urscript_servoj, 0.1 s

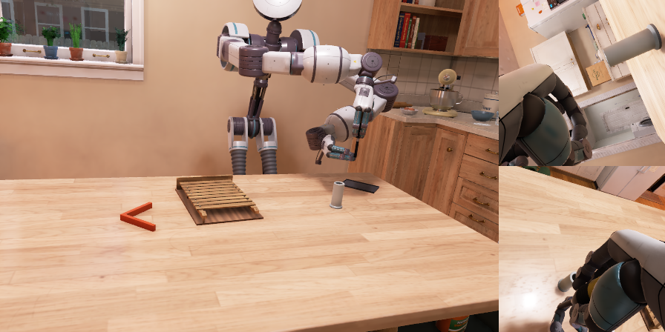R joints 106 6 -86 78 56 -104 105, 781 135 272, -14 5 -99, 77 -62 -14, 21, tips 22 39 152, 34 79 154, 9 81 154. L joints 88 37 -106 106 -35 -83 33, 783 135 167, 77 64 -7, -64 75 -17, 0, tips 26 -50 133, 28 -65 136, 9 -55 82. Torso joints 489. Base. Camera 2050 -702 539, -91 30 -29, 29 96 8
servoj([1.8536, 0.1107, -1.4935, 1.3627, 0.9861, -1.8116, 1.8363]) # right
rq_move(211) # right
set_thumb([0.022, 0.039, 0.152]) # right
set_index([0.034, 0.079, 0.154]) # right
set_middle([0.009, 0.081, 0.154]) # right
servoj([1.5361, 0.6443, -1.8484, 1.8544, -0.6070, -1.4432, 0.5775]) # left
rq_move(255) # left
set_thumb([0.026, -0.050, 0.133]) # left
set_index([0.028, -0.065, 0.136]) # left
set_middle([0.009, -0.055, 0.082]) # left
set_torso([0.489])
set_base([0.000, 0.000, 0.0000])

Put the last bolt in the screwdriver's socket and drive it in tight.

servoj([1.8544, 0.1100, -1.4952, 1.3631, 0.9850, -1.8139, 1.8363]) # right
rq_move(242) # right
set_thumb([0.022, 0.061, 0.145]) # right
set_index([0.032, 0.071, 0.151]) # right
set_middle([0.009, 0.068, 0.149]) # right
servoj([1.5323, 0.6431, -1.8488, 1.8502, -0.6104, -1.4418, 0.5794]) # left
set_thumb([0.025, -0.052, 0.133]) # left
set_index([0.029, -0.061, 0.134]) # left
set_middle([0.009, -0.055, 0.083]) # left
